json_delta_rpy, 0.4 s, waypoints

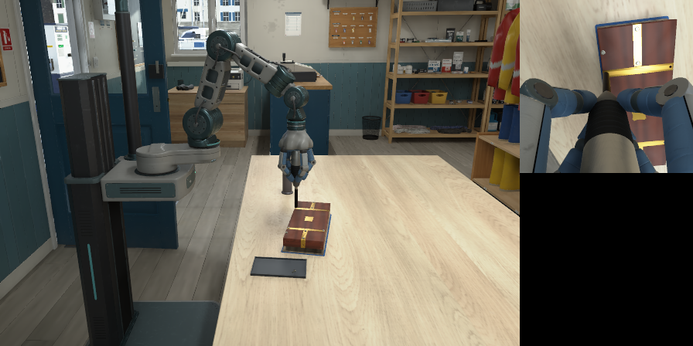R 537 -80 921, 0 -5 -100, 45 -89 4, 23, tips 0 -26 155, 28 0 156, 0 16 156, -15 0 156. Base. Camera 430 -1495 1374, -1 95 -30, 100 1 -1

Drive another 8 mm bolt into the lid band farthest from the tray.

{"arm": {"position": {"x": -1.3, "y": 2.0, "z": -2.8}, "rotation": {"roll": -0.1, "pitch": 0.1, "yaw": 0.0}, "grip": 0.05, "thumb": {"thumb_x": -1.0, "thumb_y": 26.0, "thumb_z": -14.0}, "index": {"index_x": -41.0, "index_y": -7.0, "index_z": -27.9}, "middle": {"middle_x": -5.0, "middle_y": -30.9, "middle_z": -22.0}, "ring": {"ring_x": 36.0, "ring_y": -9.0, "ring_z": -28.0}}}
